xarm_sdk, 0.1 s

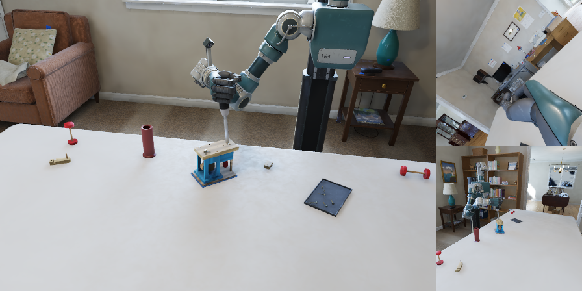R 520 -297 309, 36 93 2, 93 -36 5, 0, tips 35 65 102, 20 41 65, 5 39 66, -9 33 65, -21 30 64. Base. Camera 1442 -235 662, -85 -12 -51, -15 99 1
arm.set_servo_cartesian([520.4, -296.5, 308.9, 66.1, -87.2, -177.0])
arm.set_gripper_position(0)
arm.move_thumb(35.0, 65.3, 101.9)
arm.move_index(20.5, 41.2, 65.0)
arm.move_middle(5.4, 39.3, 66.2)
arm.move_ring(-9.1, 32.7, 64.9)
arm.move_little(-21.2, 29.6, 63.7)
base.move(0.0, 0.0, 0.0)

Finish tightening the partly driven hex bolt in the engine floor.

arm.set_servo_cartesian([520.5, -295.6, 307.3, 62.7, -86.9, -173.6])
arm.move_thumb(33.4, 67.2, 100.8)
arm.move_index(20.6, 46.2, 54.9)
arm.move_middle(5.4, 44.3, 53.1)
arm.move_ring(-10.0, 39.7, 47.9)
arm.move_little(-22.4, 40.4, 47.6)
base.move(-0.1, 0.0, 0.0)
